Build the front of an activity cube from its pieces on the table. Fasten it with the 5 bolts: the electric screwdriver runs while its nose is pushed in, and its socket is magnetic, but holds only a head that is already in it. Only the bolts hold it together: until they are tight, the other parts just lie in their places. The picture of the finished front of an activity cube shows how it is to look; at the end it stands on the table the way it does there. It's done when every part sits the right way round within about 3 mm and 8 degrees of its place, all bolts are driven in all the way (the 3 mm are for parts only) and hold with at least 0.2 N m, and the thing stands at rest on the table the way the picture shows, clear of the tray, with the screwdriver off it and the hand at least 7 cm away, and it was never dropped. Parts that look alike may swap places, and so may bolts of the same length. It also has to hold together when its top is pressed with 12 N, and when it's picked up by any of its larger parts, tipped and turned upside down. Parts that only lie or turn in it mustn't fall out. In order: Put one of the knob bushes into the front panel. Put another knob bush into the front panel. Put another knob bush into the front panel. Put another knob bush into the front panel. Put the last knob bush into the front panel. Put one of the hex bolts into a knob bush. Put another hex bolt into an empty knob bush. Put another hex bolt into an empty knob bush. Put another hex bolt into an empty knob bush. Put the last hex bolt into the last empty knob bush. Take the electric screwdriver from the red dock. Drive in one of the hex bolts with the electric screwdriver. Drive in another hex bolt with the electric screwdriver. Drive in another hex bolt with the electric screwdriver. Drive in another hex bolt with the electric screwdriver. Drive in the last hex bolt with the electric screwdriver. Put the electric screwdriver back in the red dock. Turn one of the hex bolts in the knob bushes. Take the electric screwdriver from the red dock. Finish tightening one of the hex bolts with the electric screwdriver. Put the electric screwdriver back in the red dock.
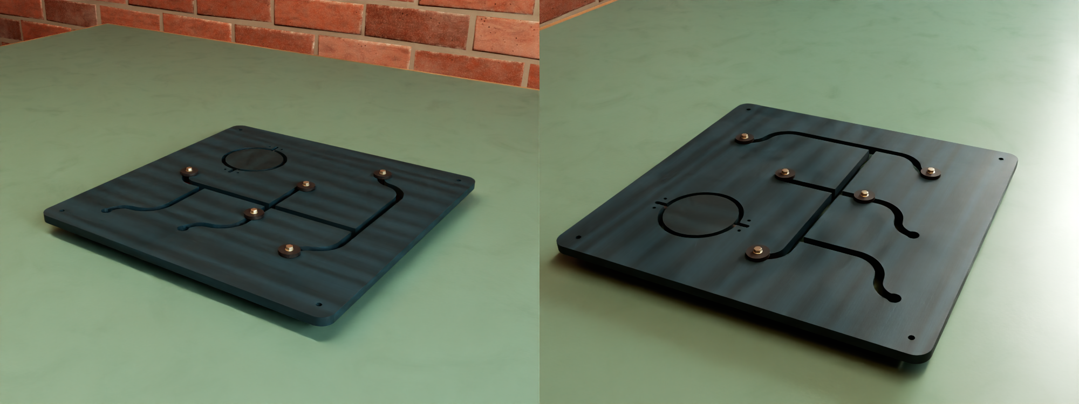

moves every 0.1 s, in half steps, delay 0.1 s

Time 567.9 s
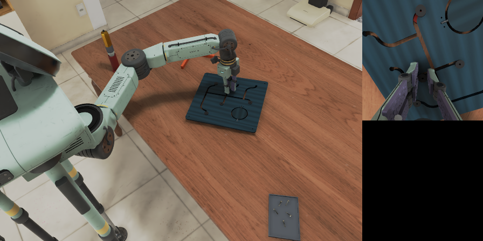C549 R524740496503600498433500426017e433686484

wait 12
R500502500502500500500
R500506500505504497500
R500506500505506497500
R500506500503504497500
hold
R500504498
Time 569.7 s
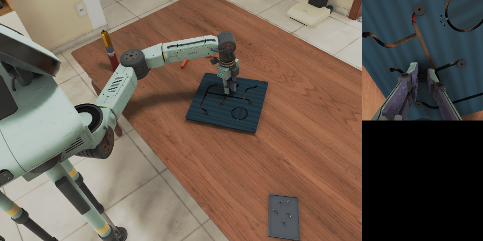C549 R524741496505600501431504428017e432687484

R500504500
R500504500
R500504500
R500504500
R500504500
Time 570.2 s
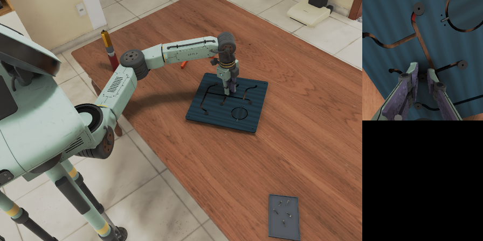C549 R524742496505600501431504428017e432687484

R500504500
R500504500
R500504500
R500506500
hold
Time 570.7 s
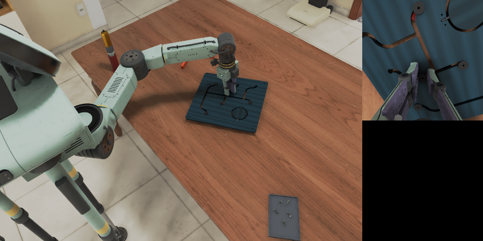C549 R524743496505600501431504428017e432688484

hold
hold
hold
Re518616488
hold
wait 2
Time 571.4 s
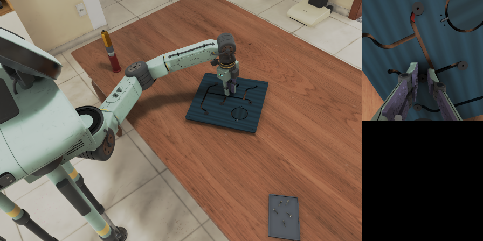C549 R524743496505600500430503428017e434702483

hold
hold
hold
hold
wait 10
R500506500500500500515
